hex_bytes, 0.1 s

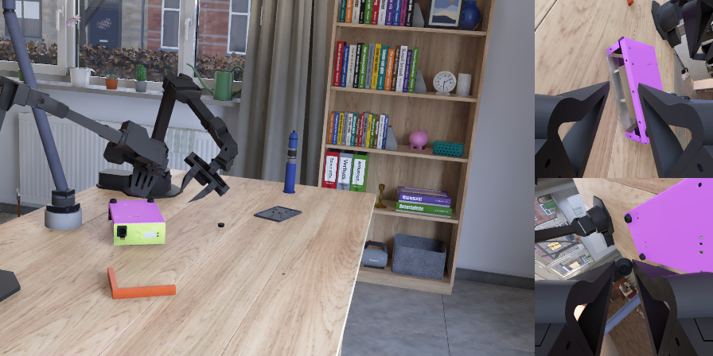R -304 367 1558, -30 46 84, -19 83 -52, 19. L -195 427 1628, -54 58 -61, -75 -66 4, 32. Camera 1298, 2 22 98, 100 -7 0

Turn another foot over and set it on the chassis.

77A87484E6C87B0718C4976175C7DD8FA6DC7F9826
